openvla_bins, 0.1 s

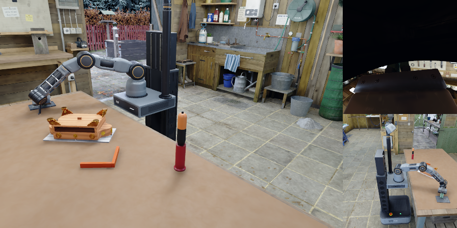R -822 -75 1474, -33 13 94, -93 12 -35, 6. Base. Camera 549, 3 -92 -39

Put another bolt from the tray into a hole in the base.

129 124 124 127 127 125 0 128 128 128
